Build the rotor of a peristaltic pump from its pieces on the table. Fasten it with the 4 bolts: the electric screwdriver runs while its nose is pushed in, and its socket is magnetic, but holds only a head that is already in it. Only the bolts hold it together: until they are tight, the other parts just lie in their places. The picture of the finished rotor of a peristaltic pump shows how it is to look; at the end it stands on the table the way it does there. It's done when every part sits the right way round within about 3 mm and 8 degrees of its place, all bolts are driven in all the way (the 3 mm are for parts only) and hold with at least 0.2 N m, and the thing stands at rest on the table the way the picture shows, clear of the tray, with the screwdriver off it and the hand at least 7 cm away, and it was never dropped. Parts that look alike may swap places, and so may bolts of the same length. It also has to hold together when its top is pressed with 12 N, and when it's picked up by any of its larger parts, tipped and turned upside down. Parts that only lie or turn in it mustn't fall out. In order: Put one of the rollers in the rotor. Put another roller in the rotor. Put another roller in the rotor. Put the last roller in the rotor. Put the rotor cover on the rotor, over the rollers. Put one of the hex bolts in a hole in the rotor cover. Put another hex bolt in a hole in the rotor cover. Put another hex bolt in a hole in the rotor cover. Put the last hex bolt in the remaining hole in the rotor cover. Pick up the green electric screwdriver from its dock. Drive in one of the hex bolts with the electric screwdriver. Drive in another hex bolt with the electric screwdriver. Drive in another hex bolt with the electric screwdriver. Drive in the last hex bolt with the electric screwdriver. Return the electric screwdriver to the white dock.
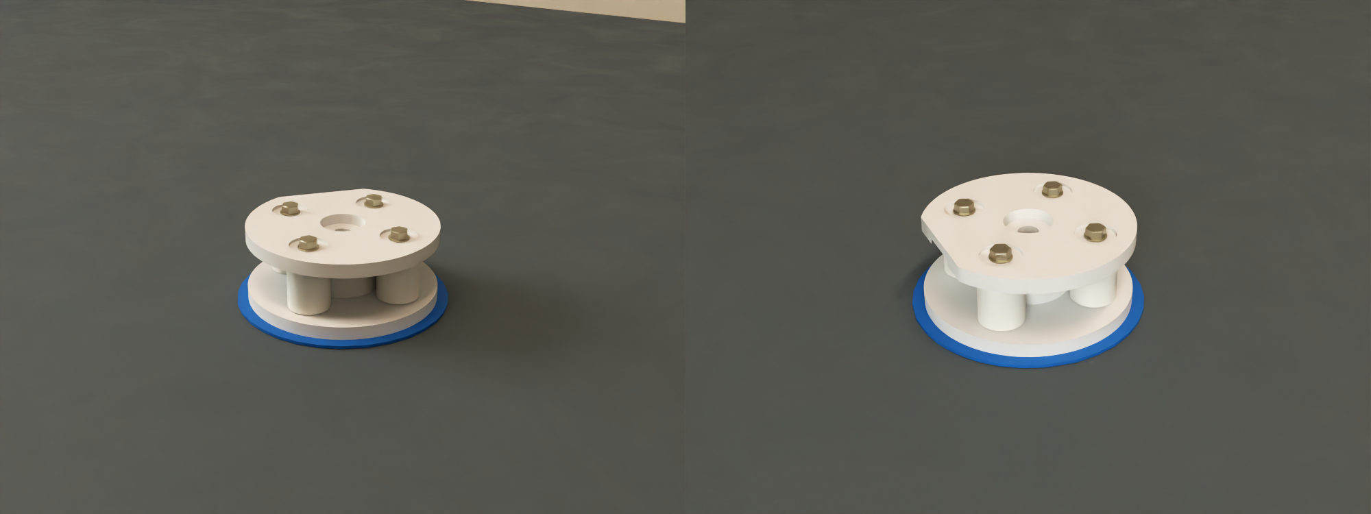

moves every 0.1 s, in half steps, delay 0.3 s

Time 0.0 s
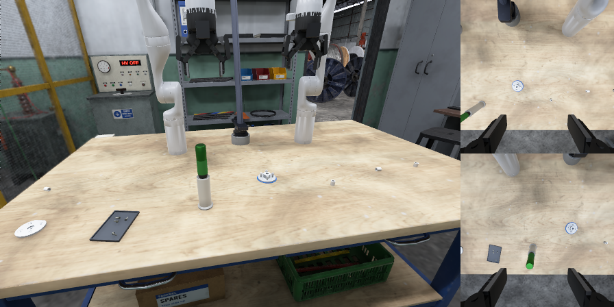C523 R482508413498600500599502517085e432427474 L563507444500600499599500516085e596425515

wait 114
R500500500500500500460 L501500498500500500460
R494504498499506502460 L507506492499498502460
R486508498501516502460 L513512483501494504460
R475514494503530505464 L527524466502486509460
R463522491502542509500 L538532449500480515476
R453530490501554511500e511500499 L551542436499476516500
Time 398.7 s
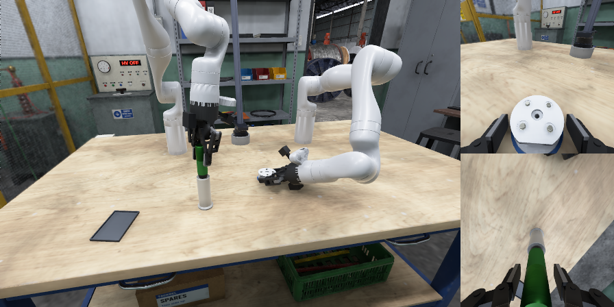C523 R479560387488599492564502423051e441440442 L534599428436543563570501571082e607505422

R500452500 L526470475498500499500
R498444499 L525460474499500498500
R500446500 L522446477495500494500
R500456500 L517434484492502491500
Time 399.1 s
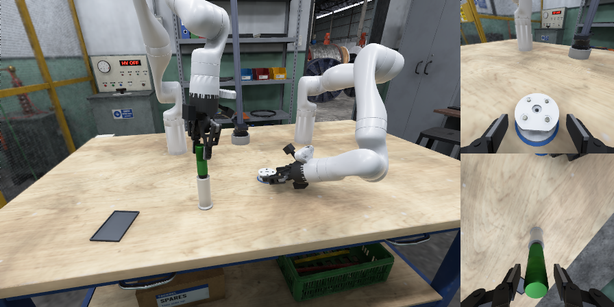C523 R479554387488599492564502423051e440439444 L537595425436543563570501571082e608504422

R500470500 L511416493489502488500
R501480498 L502408499488500486500
R500492500 L498408499487500488500e479398550
L500418500487500488500
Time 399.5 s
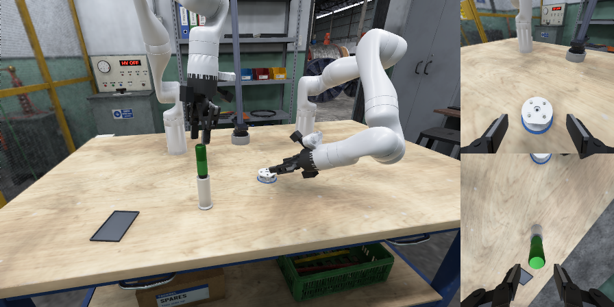C523 R479544387488599492564501423051e439437449 L542583420438549561570501571082e610494425

L502440499490500491500
L500462500495502494500
L500482500499502498500
hold
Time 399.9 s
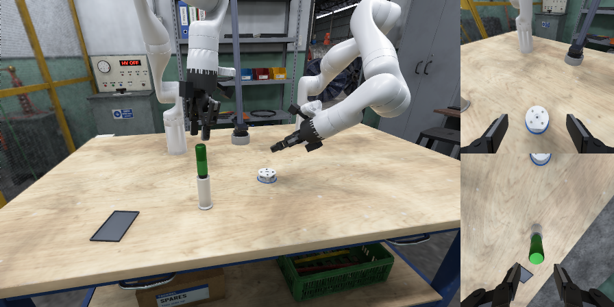C523 R479542387488599492564502423051e438436449 L542564420443561555570501571082e606473436

hold
hold
hold
hold
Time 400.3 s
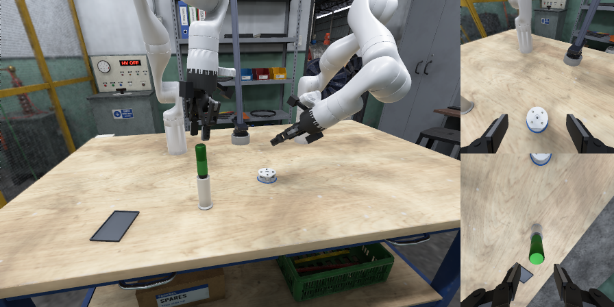C523 R479542387488599492564502423051e438436449 L542560420445563555571501571082e605468439

hold
hold
hold
hold
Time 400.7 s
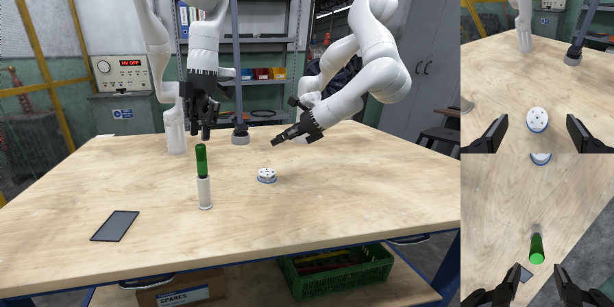C523 R479542387488599492564502423051e438436449 L542560420444563555571501571082e605469438

hold
hold
hold
hold
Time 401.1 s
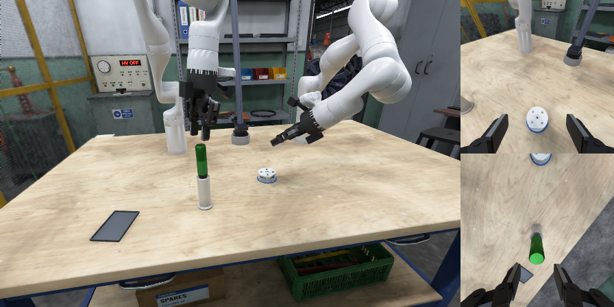C523 R479542387488599492564502423051e438436449 L542560420444563555571501571082e605469438

done
